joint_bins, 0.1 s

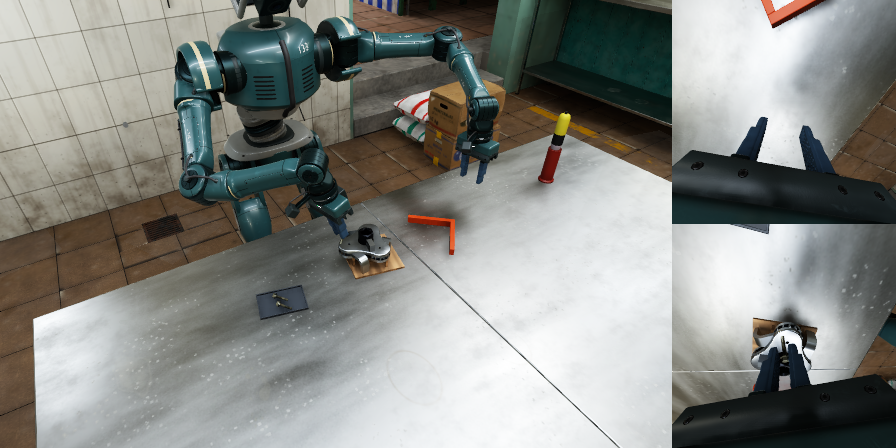R joints 54 19 -50 86 -118 96 130, 506 -51 113, 2 28 -96, -98 -18 -8, 13. L joints 92 68 -109 90 -89 73 -57, 458 422 92, 0 1 -100, -98 -19 0, 46. Torso joints 372. Base. Camera 1256 -461 806, -70 37 -62, 49 87 -3

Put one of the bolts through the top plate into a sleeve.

126 126 129 124 129 125 128 0 128 128 128 128 128 128 128 106 128 128 128 128
